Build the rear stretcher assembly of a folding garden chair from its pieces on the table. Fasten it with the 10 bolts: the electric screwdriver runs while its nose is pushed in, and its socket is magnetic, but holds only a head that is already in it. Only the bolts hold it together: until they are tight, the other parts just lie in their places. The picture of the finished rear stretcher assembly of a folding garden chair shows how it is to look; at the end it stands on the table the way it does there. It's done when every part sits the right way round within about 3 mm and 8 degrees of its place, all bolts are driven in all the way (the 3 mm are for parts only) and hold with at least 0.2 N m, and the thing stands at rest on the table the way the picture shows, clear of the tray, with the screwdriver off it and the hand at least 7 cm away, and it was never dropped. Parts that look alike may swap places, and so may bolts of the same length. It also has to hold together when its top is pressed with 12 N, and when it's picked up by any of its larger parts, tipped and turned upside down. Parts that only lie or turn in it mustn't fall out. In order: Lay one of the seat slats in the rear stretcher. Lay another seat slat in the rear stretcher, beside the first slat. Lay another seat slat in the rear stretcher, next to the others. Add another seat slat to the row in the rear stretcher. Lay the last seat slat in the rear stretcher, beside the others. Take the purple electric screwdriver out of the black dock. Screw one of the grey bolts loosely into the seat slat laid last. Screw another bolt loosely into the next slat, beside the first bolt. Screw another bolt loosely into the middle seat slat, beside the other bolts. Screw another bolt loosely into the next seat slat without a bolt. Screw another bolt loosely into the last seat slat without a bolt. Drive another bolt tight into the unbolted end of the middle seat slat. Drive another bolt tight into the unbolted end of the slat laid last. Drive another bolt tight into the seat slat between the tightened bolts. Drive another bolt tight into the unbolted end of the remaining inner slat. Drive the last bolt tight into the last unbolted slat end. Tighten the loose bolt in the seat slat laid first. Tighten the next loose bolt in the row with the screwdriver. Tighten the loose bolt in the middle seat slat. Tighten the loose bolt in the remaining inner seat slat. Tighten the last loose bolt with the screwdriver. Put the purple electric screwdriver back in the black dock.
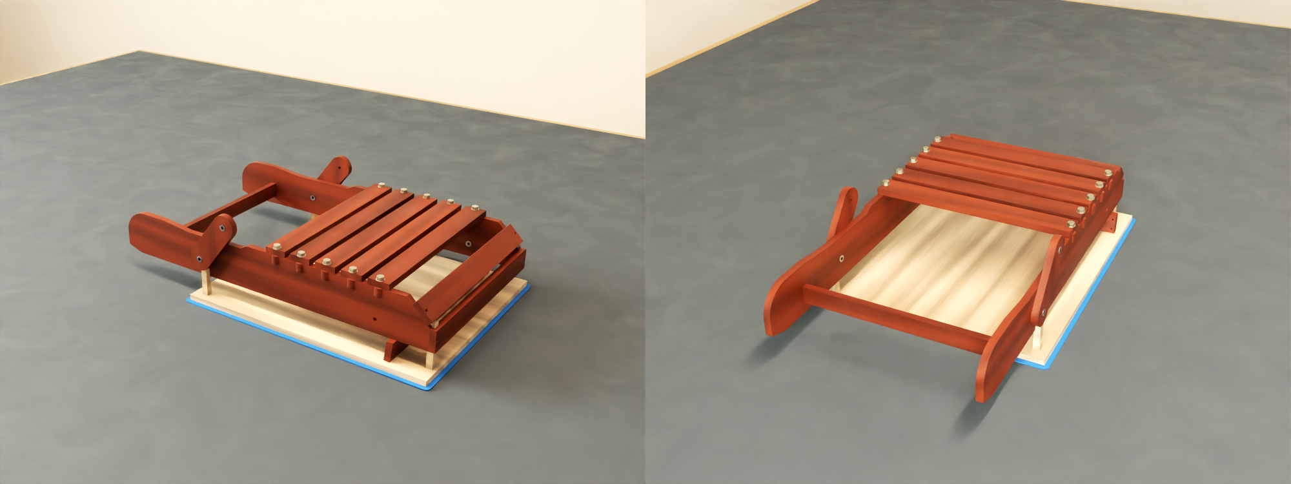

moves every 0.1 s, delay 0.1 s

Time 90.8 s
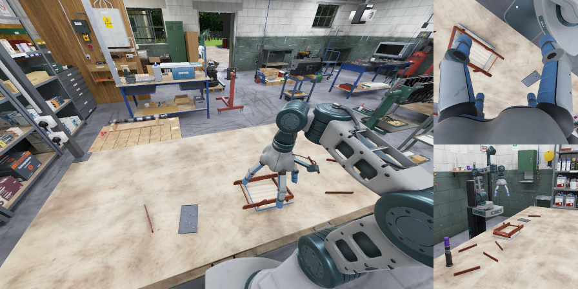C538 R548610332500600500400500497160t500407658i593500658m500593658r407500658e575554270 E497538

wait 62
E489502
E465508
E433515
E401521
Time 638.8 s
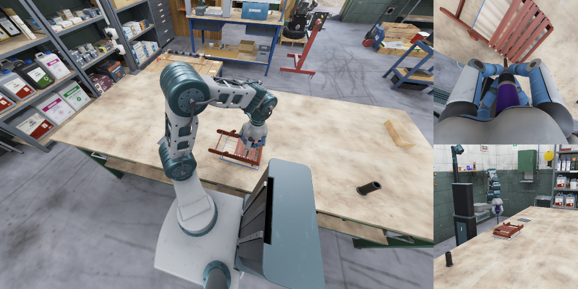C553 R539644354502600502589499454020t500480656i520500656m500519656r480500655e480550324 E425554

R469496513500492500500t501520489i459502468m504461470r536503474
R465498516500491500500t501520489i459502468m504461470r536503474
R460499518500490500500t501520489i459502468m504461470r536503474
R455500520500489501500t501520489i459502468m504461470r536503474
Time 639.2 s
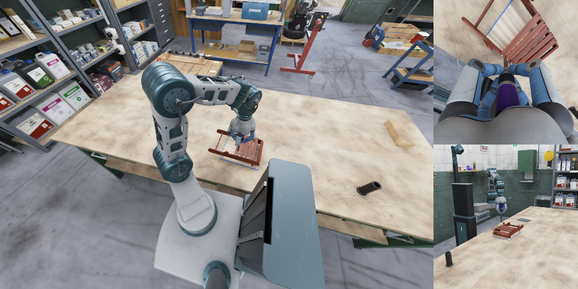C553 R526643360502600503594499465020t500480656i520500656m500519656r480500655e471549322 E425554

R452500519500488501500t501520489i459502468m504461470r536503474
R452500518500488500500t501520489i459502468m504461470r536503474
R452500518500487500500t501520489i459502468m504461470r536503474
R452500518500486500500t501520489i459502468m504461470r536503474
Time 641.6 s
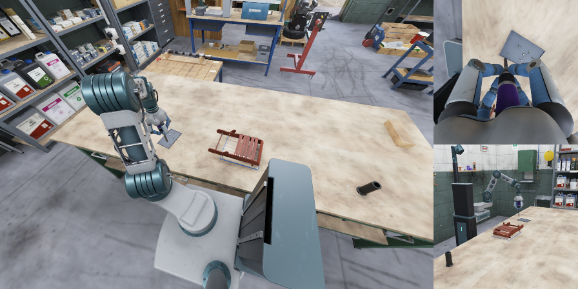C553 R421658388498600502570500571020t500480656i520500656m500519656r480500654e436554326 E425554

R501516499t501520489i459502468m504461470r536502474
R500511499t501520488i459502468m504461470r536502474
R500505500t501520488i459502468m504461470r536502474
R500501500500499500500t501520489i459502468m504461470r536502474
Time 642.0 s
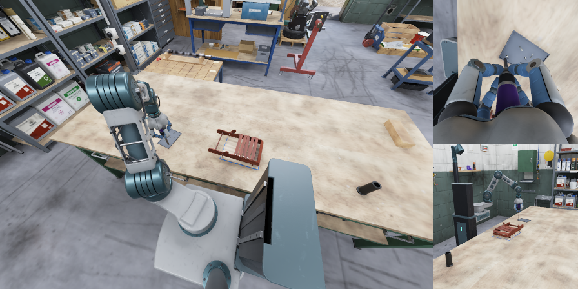C553 R421665388499600502569499572020t500481655i520500656m500519656r480500654e435556330 E425554

Rt501520489i459502468m504461470r536502474
Rt501520489i459502468m504461470r536502474
Rt501520489i459502468m504461470r536502474
Rt501520489i459502468m504461470r536502474
Rt501520489i459502468m504461470r536502474
Rt501520489i459502468m504461470r536502474
Rt501520489i459502468m504461470r536502474
Rt501520489i459502468m504461470r536502474
Rt501520489i459502468m504461470r536502474
Rt501520489i459502468m504461470r536502474
Rt501520489i459502468m504461470r536502474
Rt501520489i459502468m504461470r536502474
Rt501520489i459502468m504461470r536502474
Rt501520489i459502468m504461470r536502474
Rt501520489i459502468m504461470r536502474
Rt501520489i459502468m504461470r536502474
Rt501520489i459502468m504461470r536502474
Rt501520489i459502468m504461470r536502474
Rt501520489i459502468m504461470r536502474
Rt501520489i459502468m504461470r536502474
Rt501520489i459502468m504461470r536502474
Rt501520489i459502468m504461470r536502474
Rt501520489i459502468m504461470r536502474
Rt501520489i459502468m504461470r536502474
Rt501520489i459502468m504461470r536502474
Rt501520489i459502468m504461470r536502474
Rt501520489i459502468m504461470r536502474
Rt501520489i459502468m504461470r536502474
Rt501520489i459502468m504461470r536502474
Rt501520489i459502468m504461470r536502474
Rt501520489i459502468m504461470r536502474
Rt501520489i459502468m504461470r536502474
Rt501520489i459502468m504461470r536502474
Rt501520489i459502468m504461470r536502474
Rt501520489i459502468m504461470r536502474
Rt501520489i459502468m504461470r536502474
Rt501520489i459502468m504461470r536502474
Rt501520489i459502468m504461470r536502474
Rt501520489i459502468m504461470r536502474
Rt501520489i459502468m504461470r536502474
Rt501520489i459502468m504461470r536502474
Rt501520489i459502468m504461470r536502474
Rt501520489i459502468m504461470r536502474
Rt501520489i459502468m504461470r536502474
Rt501520489i459502468m504461470r536502474
Rt501520489i459502468m504461470r536502474
Rt501520489i459502468m504461470r536502474
Rt501520489i459502468m504461470r536502474
Rt501520489i459502468m504461470r536502474
Rt501520489i459502468m504461470r536502474
Rt501520489i459502468m504461470r536502474
Rt501520489i459502468m504461470r536502474
Rt501520489i459502468m504461470r536502474
Rt501520489i459502468m504461469r536502474
Rt501520489i459502468m504461469r536502474
Rt501520489i459502468m504461470r536502474
Rt501520489i459501468m504461470r536502474
Rt501520489i459501468m504461470r536502474
Rt501520489i459501468m504461470r536502474
Rt501520489i459501468m504461470r536502474
Rt501520489i459501468m504461470r536502474
Rt501520489i459501468m504461470r536502474
Rt501520489i459501468m504461470r536502474
Rt501520489i459501468m504461470r536502474
R499500500t501520489i459501468m504461470r536502474
R498501502t501520489i459501468m504461470r536502474
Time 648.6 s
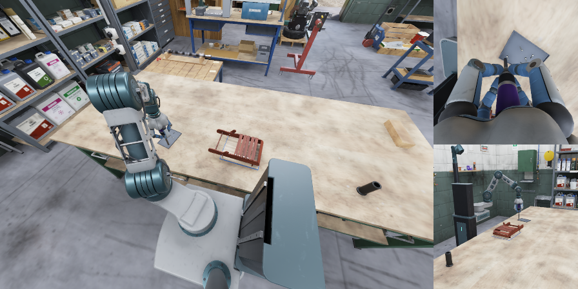C553 R421665388498600502569499573020t500481655i520500656m500519656r480500654e435557330 E425554

R497502503t501520489i459501468m504461470r536502474
R497502505t501520489i459501468m504461470r536502474
R497502504t501520489i459501468m504461470r536502474
R498502502t501520489i459501468m504461470r536502474e497504500
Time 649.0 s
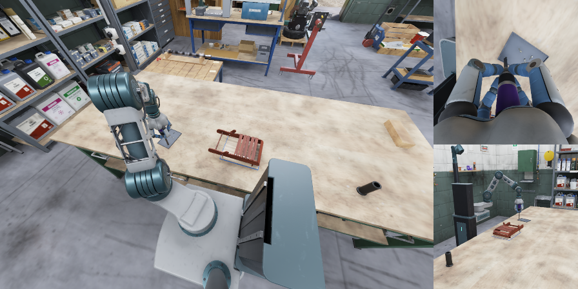C553 R420666389499600502568499573020t500481655i520500656m500519656r480500654e435557332 E425554

R499502500t501520489i459501468m504461470r536502474
R500501499t501520489i459501468m504461470r536502474
R500501500500505500500t501520489i459501468m504461470r536502474
R500500500500514500500t501520489i459501468m504461470r536502474
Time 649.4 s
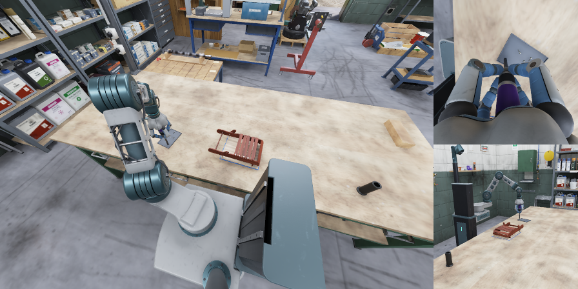C553 R419667390498600502568499573020t500481655i520500656m500519656r480500654e434558332 E425554

R500500499500522500500t501520489i459501468m504461470r536502474
R500500499501528500500t501520489i459501468m504461470r536502474
R501500500501532500500t501520489i460501469m504461470r536502474
R500500500500534500500t501520489i459501469m504461470r536502474
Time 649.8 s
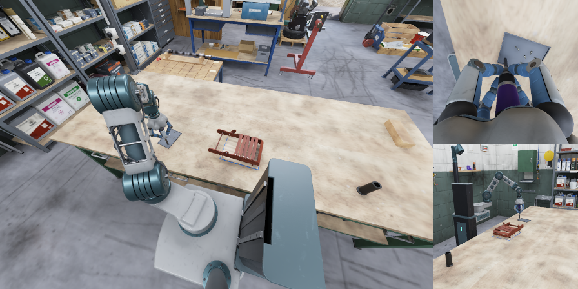C553 R419667389499600503587499549020t500481655i520500656m500519656r480500654e433559331 E425554

R500500500500534500500t501520489i459501468m504461470r536502474
R500500500500533500500t501520489i459501468m504461470r536502474
R500500499500529500500t501520489i460501469m504461470r536502474
R500500499500524500500t501520489i460501469m504461470r536502474
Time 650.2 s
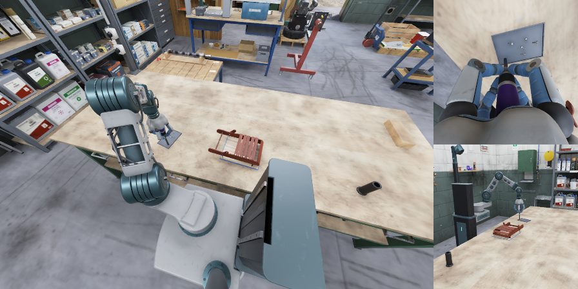C553 R419667389501600503600499501020t500481655i520500656m500519656r480500654e432559331 E425554

R500499500500515500500t501520489i459501469m504461470r536502474
R500498500500506500500t501520489i459501468m504461470r536502474
R500497500t501520489i459501468m504461470r536502474
R499495500t501520489i459501469m504461470r536502474
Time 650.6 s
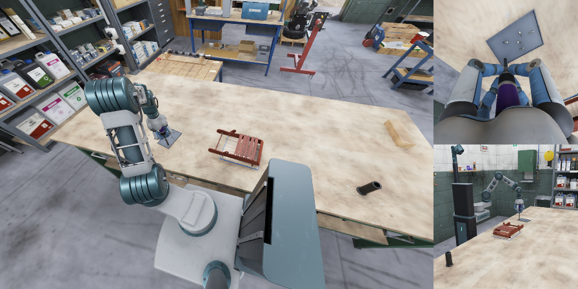C553 R419667389501600503597499477020t500481655i520500656m500519656r480500654e432560330 E425554

R496495499t501520489i460501469m504461470r536502474
R494495498t501520489i459501469m504461470r536502474
R493496498t501520489i459501468m504461470r536502474
R494497498t501520489i459501468m504461470r536502474
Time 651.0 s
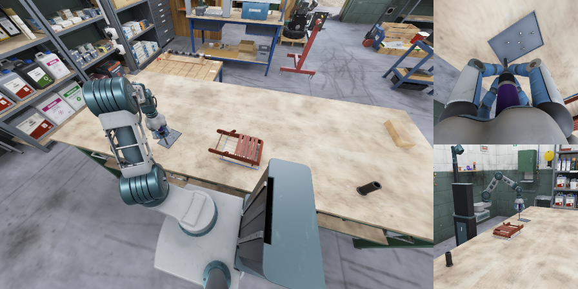C553 R418666389501600503597499478020t500481655i520500656m500519656r480500654e431559329 E425554

R496498498t501520489i460501469m504461470r536502474
Rt501520489i460501469m504461470r536502474
Rt501520489i459501468m504461470r536502474
Rt501520489i459501468m504461470r536502474
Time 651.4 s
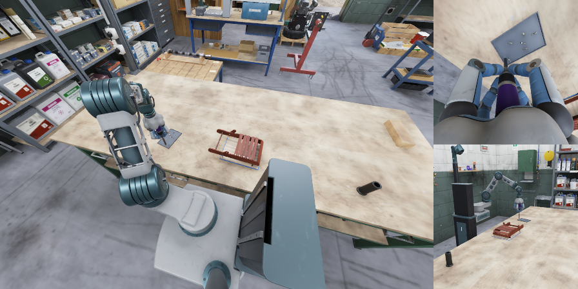C553 R416665388501600503597499478020t500481655i520500656m500519656r480500654e430559329 E425554

Rt501520489i459501468m504461470r536502474
Rt501520489i460501469m504461470r536502474
Rt501520489i460501469m504461470r536502474
Rt501520489i459501468m504461470r536502474
Rt501520489i459501468m504461470r536502474
Rt501520489i459501468m504461470r536502474
Rt501520489i460501469m504461470r536502474
Rt501520489i460501469m504461470r536502474
Rt501520489i459501468m504461470r536502474
Rt501520489i459501468m504461470r536502474
Rt501520489i459501468m504461470r536502474
Rt501520489i460501469m504461470r536502474
Rt501520489i460501469m504461470r536502474
Rt501520489i459501468m504461470r536502474
Rt501520489i459501468m504461470r536502474
Rt501520489i459501468m504461470r536502474
Rt501520489i460501469m504461470r536502474
Rt501520489i460501469m504461470r536502474
Rt501520489i459501469m504461470r536502474
Rt501520489i459501468m504461470r536502474
Rt501520489i459501468m504461470r536502474
Rt501520489i459501469m504461470r536502474
Rt501520489i460501469m504461470r536501474
Rt501520489i460501469m504461470r536501474
Rt501520489i459501468m504461470r536501474
Rt501520489i459501469m504461470r536501474
Rt501520489i459501469m504461470r536501474
Rt501520489i460501469m504461470r536501474
Rt501520489i460501469m504461470r536501474
R500500502t501520489i459501468m504461470r536501474
R502502505t501520489i459501469m504461470r536501474
R503503507t501520489i459501469m504461470r536501474
R502503504t501520489i460501469m504461470r536501474
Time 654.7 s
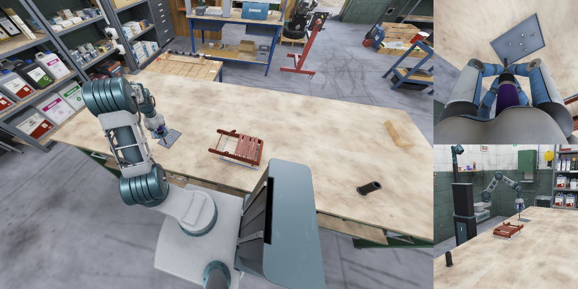C553 R417666390502600503597499478020t500481655i520500656m500519656r480500654e430560330 E425554

R501502501t501520489i460501469m504461470r536501474
R500502499t501520489i459501468m504461470r536501474
R501502499t501520489i459501469m504461470r536501474
R502501499t501520489i459501469m504461470r536501474
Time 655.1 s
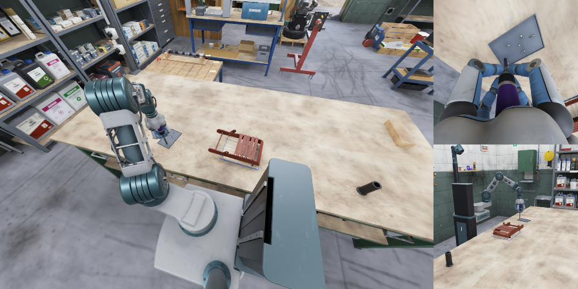C553 R417667390501600503597499478020t500481655i520500656m500519656r480500654e431560331 E425554

R504499499t501520489i460501469m504461470r536501474
R504498499t501520489i460501469m504461470r536501474
R504498499t501520489i459501469m504461470r536501474
R503497499t501520489i459501469m504461470r536501474
